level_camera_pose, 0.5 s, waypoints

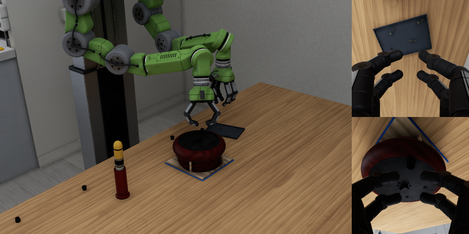R 66 759 1490, -1 94 -33, 100 2 2, 28, tips 19 -22 131, 18 22 131, -18 22 131, -18 -22 130. L 162 753 1703, 0 100 0, -72 0 69, 24, tips 18 20 146, 18 -20 147, -18 -20 147, -18 19 146. Base. Camera 883, -2 43 90, 100 4 0
R516690623499594467600502502028t500500500i500500500m500500500r500500500 L541688676500600500428500569024t500500500i500500500m500500500r500500500 B500500500

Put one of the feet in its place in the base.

R516688619500598480596495473013t500506498i500493497m500492497r500508497 Li500501500
